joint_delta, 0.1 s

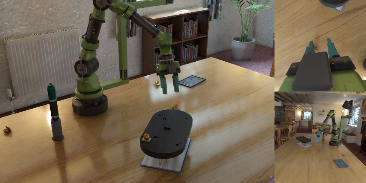R joints -32 13 20 117 -46 55 76, 294 250 128, 33 -9 -94, -29 -96 -1, 45. Camera 1268 -612 718, -74 52 -42, 58 81 -2

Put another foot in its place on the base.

R396532482570309421702500
